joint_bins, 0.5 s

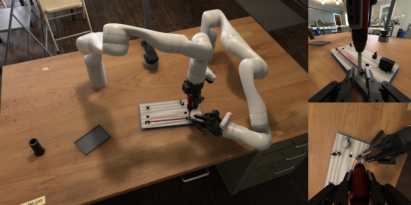R joints 15 56 -64 73 49 80 22, 463 53 169, 1 -1 -100, 99 14 0, 33. L joints 2 89 -16 35 -35 114 135, 501 78 58, -77 -58 -24, -60 80 0, 25. Camera 1155 -357 1109, -60 20 -77, 31 95 0

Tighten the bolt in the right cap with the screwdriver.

128 128 128 128 128 128 128 0 129 125 128 140 129 120 132 73
